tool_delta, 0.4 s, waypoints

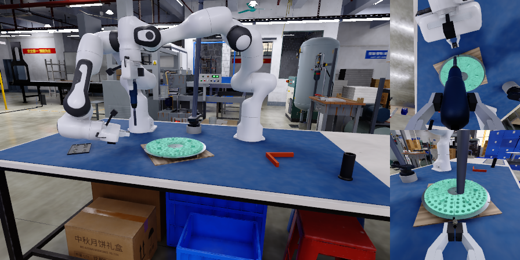R -317 277 1009, 95 17 26, 27 0 -96, 2. L -278 60 1012, 2 100 0, -4 0 100, 36. Camera 380, 0 24 97, 100 -1 0

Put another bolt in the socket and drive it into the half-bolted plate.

R500500500499500500498 L529502501500501501490
